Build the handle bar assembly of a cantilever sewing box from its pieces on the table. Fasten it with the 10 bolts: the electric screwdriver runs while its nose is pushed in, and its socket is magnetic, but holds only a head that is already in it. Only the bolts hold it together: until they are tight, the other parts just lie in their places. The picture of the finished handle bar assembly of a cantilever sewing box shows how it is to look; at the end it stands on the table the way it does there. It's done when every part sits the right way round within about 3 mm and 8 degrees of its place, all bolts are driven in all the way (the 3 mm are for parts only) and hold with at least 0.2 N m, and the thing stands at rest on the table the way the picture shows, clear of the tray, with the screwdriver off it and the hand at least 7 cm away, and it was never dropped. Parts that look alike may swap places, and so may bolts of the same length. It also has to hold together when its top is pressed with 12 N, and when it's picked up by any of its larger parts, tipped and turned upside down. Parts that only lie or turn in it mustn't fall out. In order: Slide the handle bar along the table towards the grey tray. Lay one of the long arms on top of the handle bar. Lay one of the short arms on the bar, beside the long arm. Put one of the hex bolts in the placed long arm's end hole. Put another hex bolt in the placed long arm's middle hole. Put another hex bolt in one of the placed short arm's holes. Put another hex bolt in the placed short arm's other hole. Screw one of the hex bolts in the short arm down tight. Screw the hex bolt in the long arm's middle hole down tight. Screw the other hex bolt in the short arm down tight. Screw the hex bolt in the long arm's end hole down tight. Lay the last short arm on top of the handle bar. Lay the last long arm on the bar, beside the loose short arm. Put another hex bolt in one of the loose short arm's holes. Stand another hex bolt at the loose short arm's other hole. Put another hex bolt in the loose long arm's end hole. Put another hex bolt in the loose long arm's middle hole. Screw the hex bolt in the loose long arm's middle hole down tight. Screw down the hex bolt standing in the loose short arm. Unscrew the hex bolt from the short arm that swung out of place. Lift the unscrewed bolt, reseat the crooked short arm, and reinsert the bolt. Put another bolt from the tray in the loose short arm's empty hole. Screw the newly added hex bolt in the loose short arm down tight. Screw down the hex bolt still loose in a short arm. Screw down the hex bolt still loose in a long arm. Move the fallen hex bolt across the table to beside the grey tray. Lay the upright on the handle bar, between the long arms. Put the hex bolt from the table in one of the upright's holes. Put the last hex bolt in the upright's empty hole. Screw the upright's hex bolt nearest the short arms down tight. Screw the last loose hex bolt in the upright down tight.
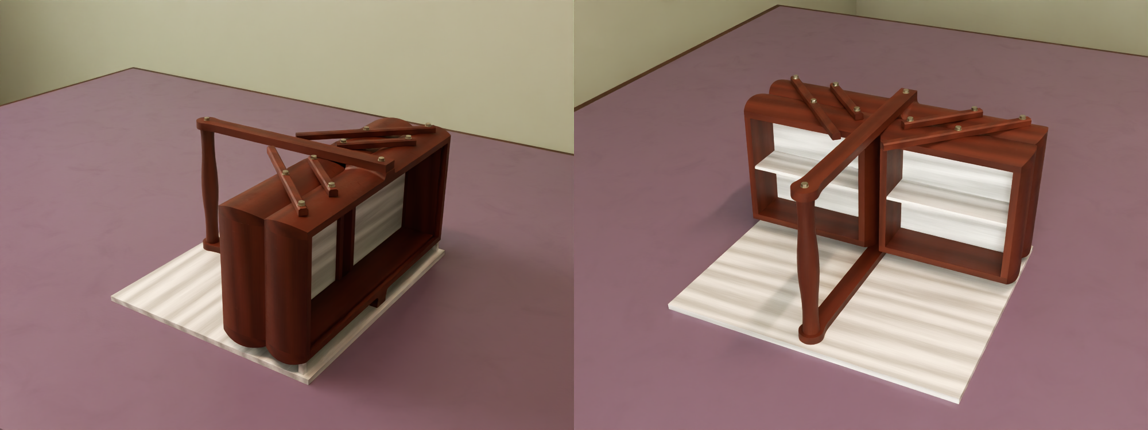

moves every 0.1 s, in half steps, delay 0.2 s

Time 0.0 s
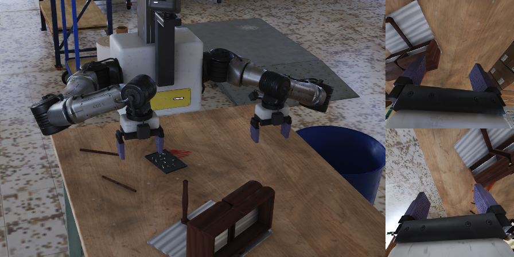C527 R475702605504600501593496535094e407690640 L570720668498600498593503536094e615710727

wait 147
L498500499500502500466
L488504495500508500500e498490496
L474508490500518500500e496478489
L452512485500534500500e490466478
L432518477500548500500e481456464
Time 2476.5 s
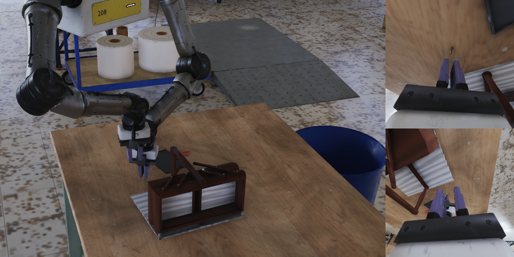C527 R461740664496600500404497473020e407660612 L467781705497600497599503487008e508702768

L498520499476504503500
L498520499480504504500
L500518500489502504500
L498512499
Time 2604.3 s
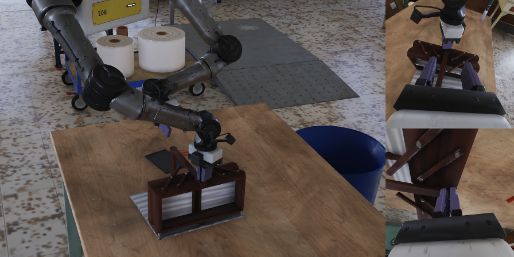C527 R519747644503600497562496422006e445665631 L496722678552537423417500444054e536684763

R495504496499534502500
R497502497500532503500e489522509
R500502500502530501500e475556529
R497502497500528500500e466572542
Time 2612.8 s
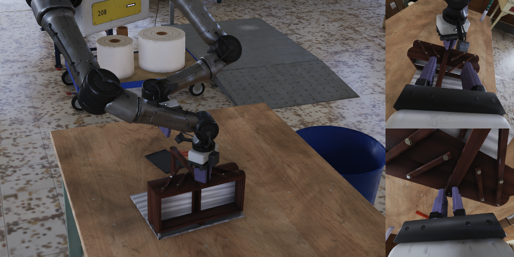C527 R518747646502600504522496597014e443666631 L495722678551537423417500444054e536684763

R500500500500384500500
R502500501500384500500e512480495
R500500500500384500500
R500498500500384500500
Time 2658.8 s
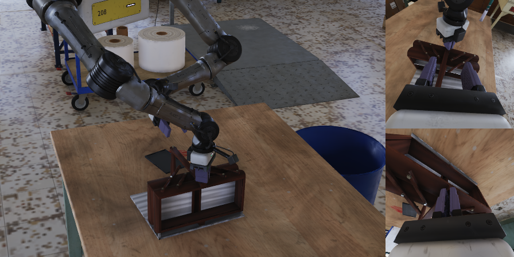C527 R515748644498600497450497414006e450654629 L495722678552537423417500444054e535684763

R502500501500620500500e496510499
R502500501500618500500
R502500501500618500500
R502502501500620500500e493512505
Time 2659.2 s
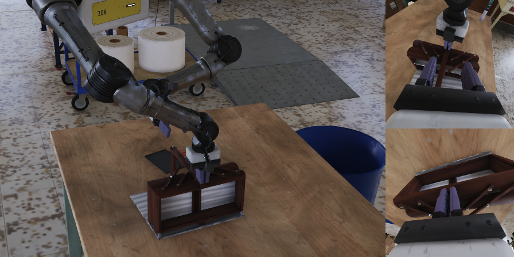C527 R515748645496600500401496486006e449657628 L495722678551538423417500444054e536685763

R502502501500620500500
R502502501500620500500
R502500501501620498500e490514502
R502500501501618498500
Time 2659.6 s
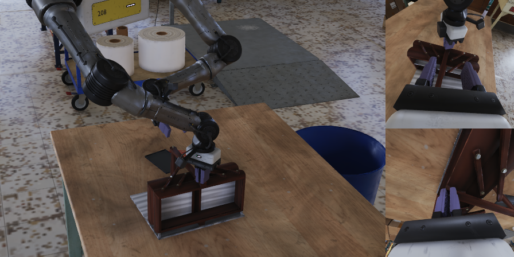C527 R516748647498600503435496576006e447660629 L495722678551537423417500444054e536684763

R502500501500618500500
R502502501500620500500e492514503
R502502501501620498500
R502502501501618498500
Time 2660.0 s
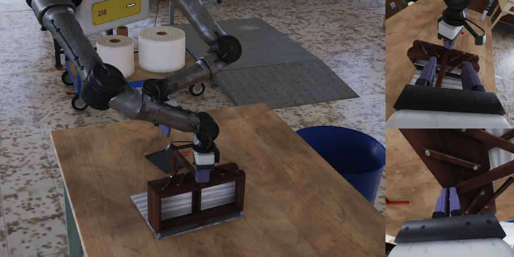C527 R518748646501600504519496598006e445663630 L495722678551538423417499444054e536684763

R500502500500618500500
R500502500500620500500e491516508
R500502500498620499500
R500500500498620499500
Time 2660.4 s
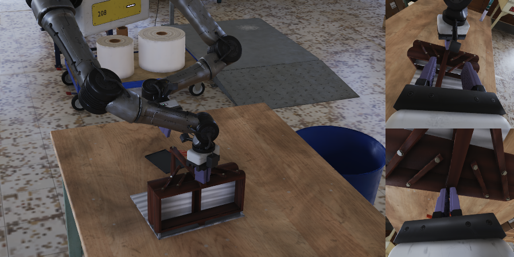C527 R518748645503600502583496556006e443667631 L495722678552537423417500444054e536684763

R500500500500618500500e491520511
R502500501500618500500
R502500501500620500500
R500502500500620500500e491520513
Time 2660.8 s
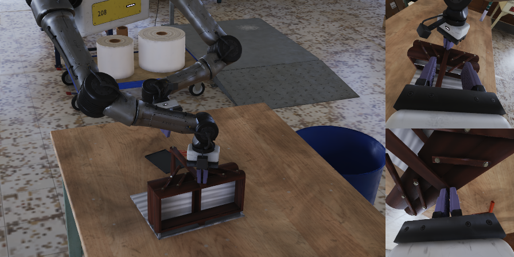C527 R518748643503600498596496471006e441672634 L495722678551537423417500444054e536684763

R500500500500574500514
R500500500500480500504
R500498500500408500500
R500498500500384500500e509476484
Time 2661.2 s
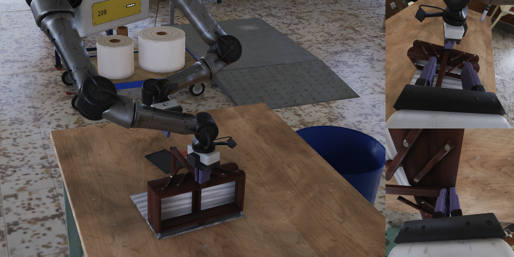C527 R517748643503600497581496441006e440674635 L495722678551537423417500444054e536684763

R500498500500380500500
R500498500500380500500
R499498502502382501500e511478488
R500500500500382500500
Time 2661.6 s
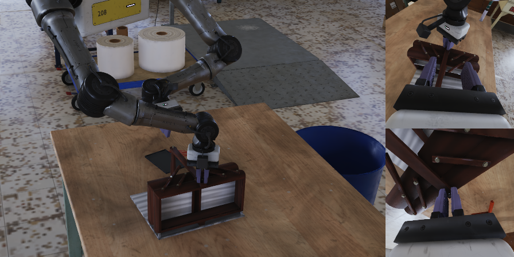C527 R518748645504600500596496526010e442670633 L495722678551537423417500444054e536684763

R501500498500380500500
R500500500500380500500e512478492
R500500500500382500500
R501500498500380500500
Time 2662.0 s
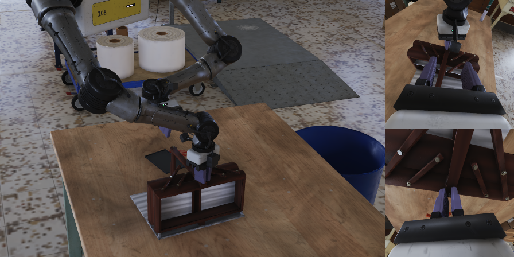C527 R518748646503600503540496592010e444665630 L495722678552537423417500444054e536684763

R502500501502380501500
R500500503500382500500e512480495
R500500500500382500500
R498498499500380500500
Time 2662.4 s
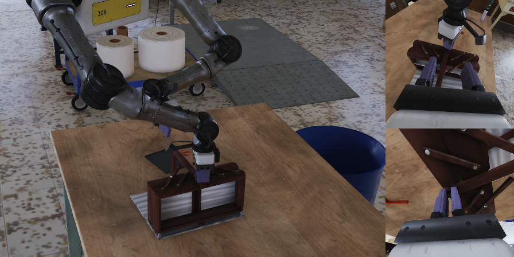C527 R517748647500600504463496593010e446661629 L495722678552537423417500444054e536684763

R498500499500380500500
R498500499500380500500e511484496
R500498500500382500500
R502500501500382500500
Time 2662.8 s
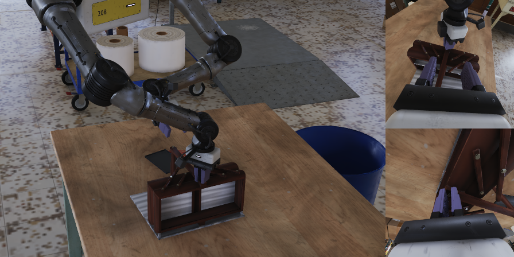C527 R515748646497600502402496518010e448658628 L495722678551537423417500444054e536684763

R502500501500380500500
R500500500500380500500e511484499
R500500500500380500500
R501500498500382500500
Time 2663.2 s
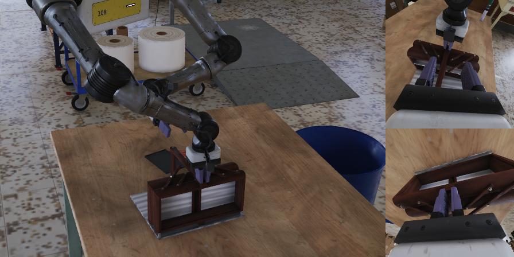C527 R515748645497600499418496443010e450655628 L495722678551537423417500444054e536684763

R500502500500382500490
R498502499500380500500e508488499
R500500500500402500500
R502498501500450500500
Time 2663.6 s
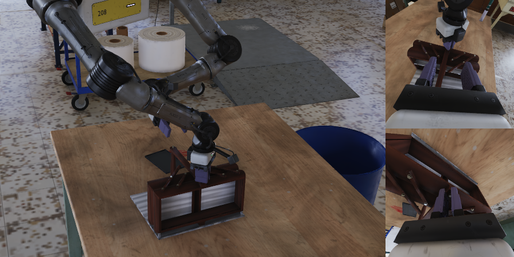C527 R515748643499600496492496400007e451653628 L495722678551537423417500444054e536684763

hold
hold
R502498501501500498500
hold
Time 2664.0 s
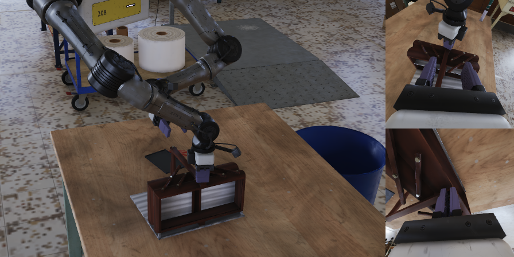C527 R516748643500600496514496401006e452653629 L495722678551537423417500444054e536684763

hold
hold
hold
hold
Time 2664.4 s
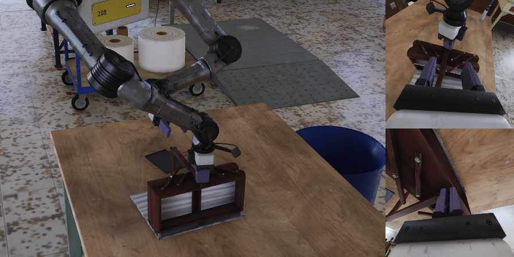C527 R516748643500600496515496401006e452653628 L495722678551537423417500444054e536684763

hold
R502498501500508500500
R502500501500550500500
R502500501500594500500
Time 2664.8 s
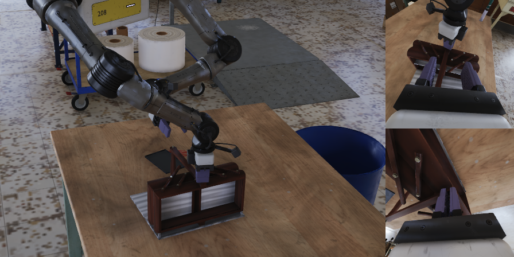C527 R516748643500600496512496401006e452653628 L495722678551537423417500444054e536684763

R502500501501616498500e494506500
R502500501501620498500
R502500501500620500500
R502500501500620500500e494510500
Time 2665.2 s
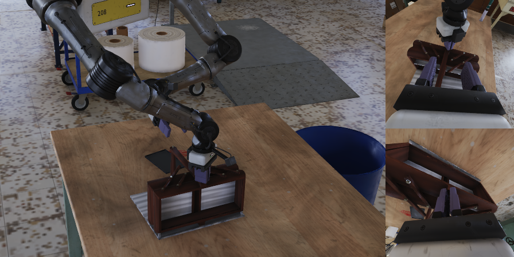C527 R515748644497600498439497421006e450655629 L495722678551537423417499444054e536684763

R502500501500618500500
R502500501500618500500
R502500501500620500500
R502500501500620500500e493510499
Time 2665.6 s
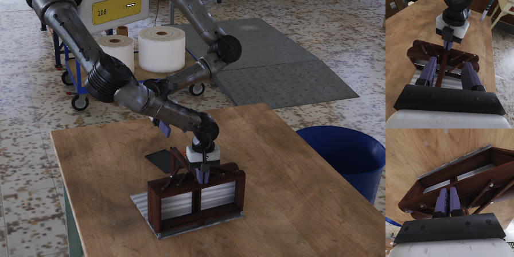C527 R515748646496600501401496510006e449657629 L495722678551538423417500444054e536684763

R502500501501620498500
R500500500501618498500
R500500500500618500500e492512506
R500500500500620500500
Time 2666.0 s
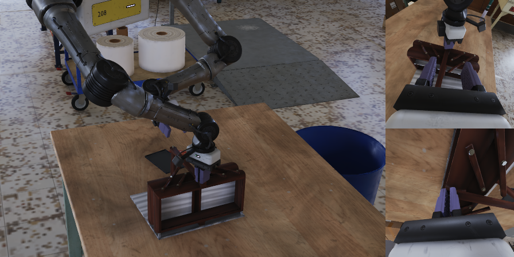C527 R516748647499600504437496577006e447661629 L495722678551537423417500444054e536685763

R500500500500620500500
R500500500500620500500e492516503
R499500502500620500500
R499500502500618500500
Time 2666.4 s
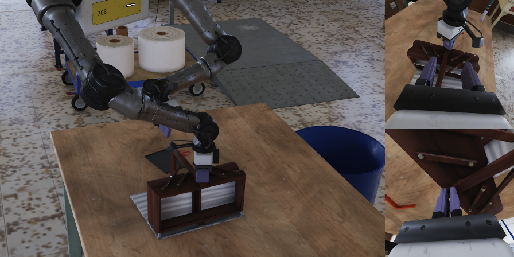C527 R518748646502600503521496598006e445664630 L495722678551538423417500444054e536684763

R499500502501618498500e492516506
R499500502501620498500
R500500503502620501500
R500500503502620501500e492520509
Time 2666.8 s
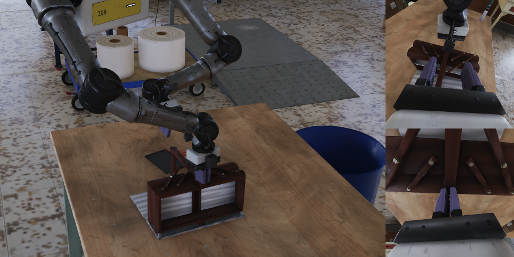C527 R519748645504600501589496545006e443667632 L496722678552537423417500444054e536684763

R500500503500618500500
R499500502501618498500
R500500503501620498500e489520512
R500500503500602500515
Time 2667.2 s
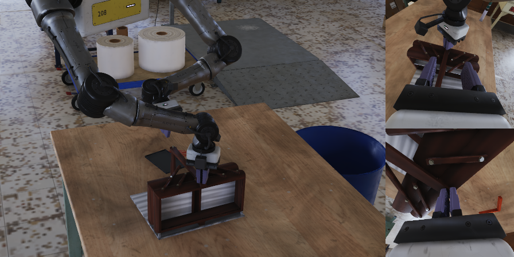C527 R517748643503600498585496448006e440672634 L495722678551537423417500444054e536684763

R502500501500518500504
R502498501500430500500
R502496501500388500500e510476485
R500496500500382500500
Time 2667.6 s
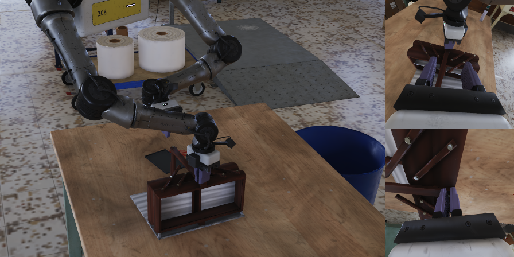C527 R517748643503600497582496443012e440673635 L495722678551537423417500444054e536684763

R498498499502380501500
R499500502502380501500e512478489
R502500501500380500500
R501500498500380500500
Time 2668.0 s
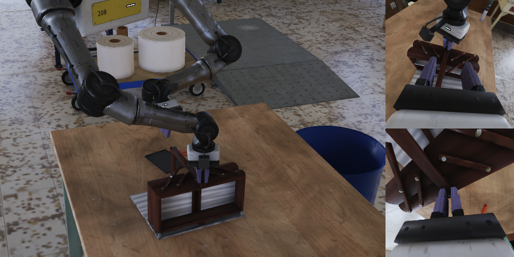C527 R518748645504600501596496529010e442668632 L495722678551538423417500444054e536684763

R500500500500382500500e511478491
R500500500500382500500
R501498498500380500500
R500500500500380500500
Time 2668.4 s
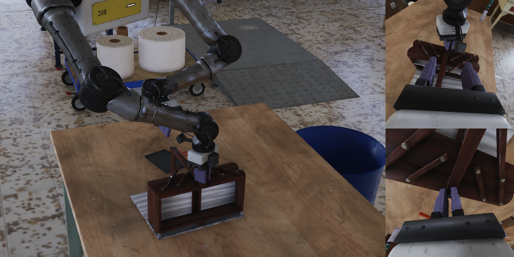C527 R518748646502600504527496596010e445664630 L495722678552537423417500444054e536684763

R500500500500380500500e511480494
R500500500500382500500
R501498498500382500500
R500500500499380502500
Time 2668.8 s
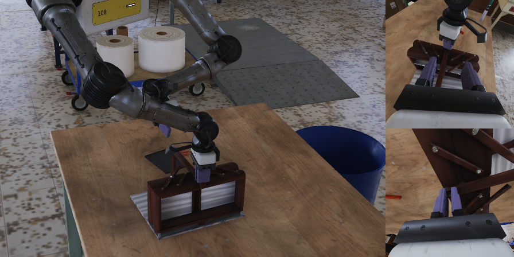C527 R517747647499600504442496581010e447660629 L495722678551537423417500444054e536684763

R500500500499380502500e513482498
R500500500500382500500
R500500500500382500500
R499500502500380500500e508486499
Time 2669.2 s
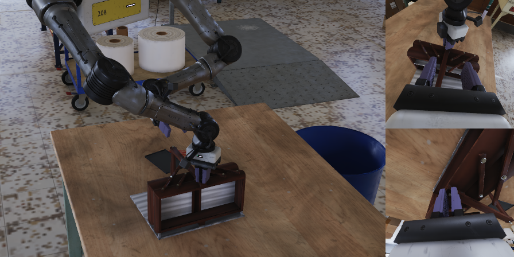C527 R515748646497600501400496505010e449657629 L496722678552537423417500444054e536684763

R500500500500380500500
R501500498500380500500
R500502500500380500500
R500500500500380500490e510488501
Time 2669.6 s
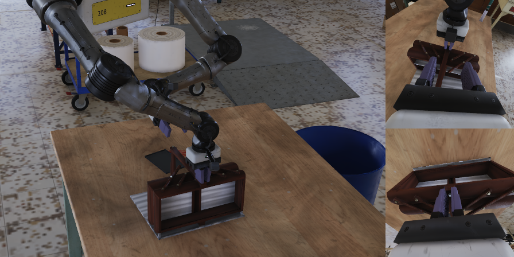C527 R515748644497600498434497425010e450655628 L495722678552537423417500444054e536684763

R500500500500382500500
R500500500500390500500
R498502499500430500500
hold
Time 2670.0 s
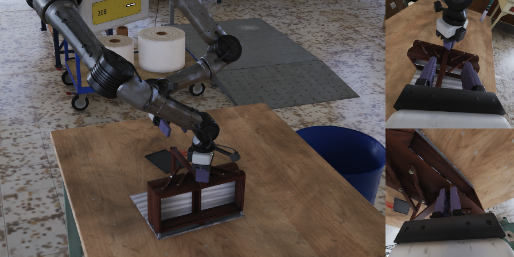C527 R516748643500600496510496401005e451653629 L495722678551537423417500444054e535684763

R499502502500496500500
hold
hold
hold
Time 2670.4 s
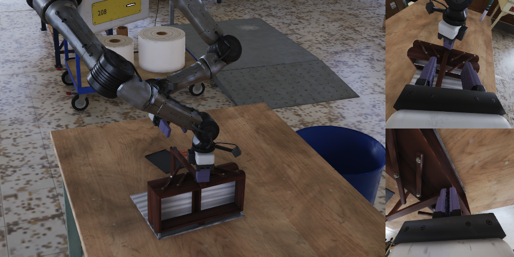C527 R516748643501600496515496401005e451653629 L496722678552537423417500444054e535684763

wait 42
R500502500502512501500
R500502500502556501500e503500500
R499502502500598500500
R499502502500616500500
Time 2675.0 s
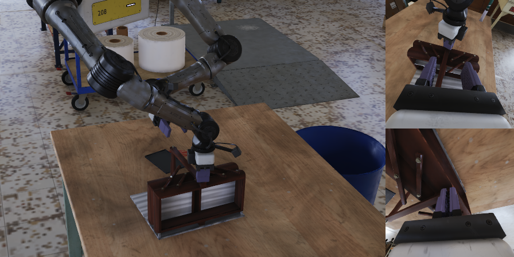C527 R516748643499600497498497400005e452653629 L495722678551537423417500444054e536684763

R499502502500620500500
R500502503500620500500e496508502
R500504503500620500500
R500504503500620500500
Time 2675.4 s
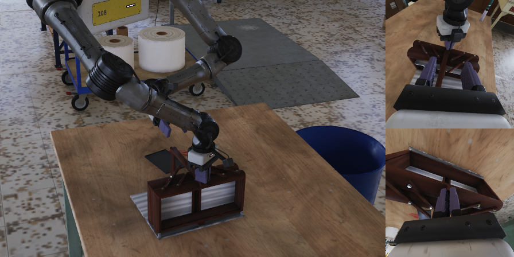C527 R515748644497600498429497430005e450655628 L495722678551537423417500444054e536684763

R500504503500622500500e493512502
R500502503501620498500
R500502503501620498500
R500502503501622498500e492514506
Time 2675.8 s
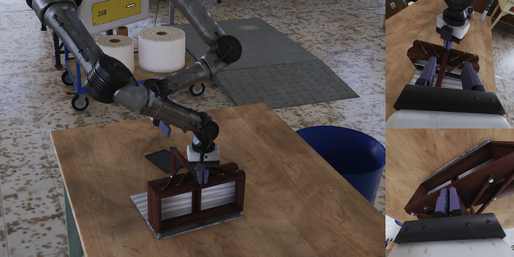C527 R515748646496600500401496511005e448658628 L495722678551537423417500444054e536685763

R500502503503620500500
R503502503503620500500
R503502503500620500500e493516505
R502502501500620500500
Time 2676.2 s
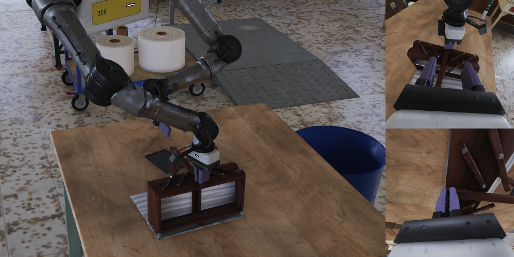C527 R516748647499600504447496585005e446661629 L495722678552537423417500444054e535684763

R502502501501620498500
R502502501500620497500e492516506
R503502500498620499500
R503502500500618500500
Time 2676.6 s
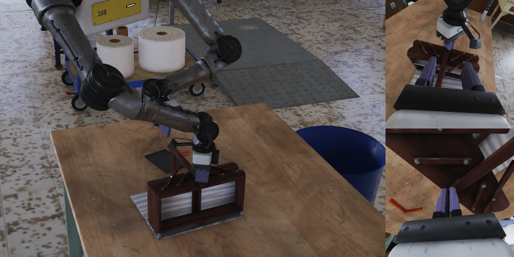C527 R518748646502600503544496590005e444664630 L495722678552537423417500444054e536684763

R503504500501618498500e491520508
R501504498501620498500
R501504498498620499500
R501502498497620500500e491520511
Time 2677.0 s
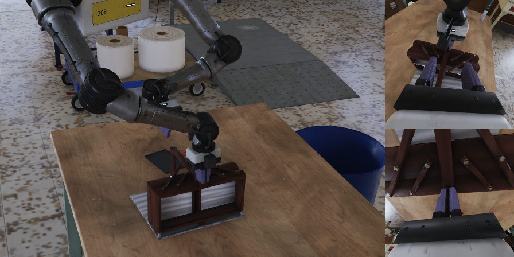C527 R518748644504600501598496522005e442668632 L495722678551537423417500444054e536684763

R500502497500620500500
R500502497500620500500
R498502499500596500515e492516512
R498502499498510499505
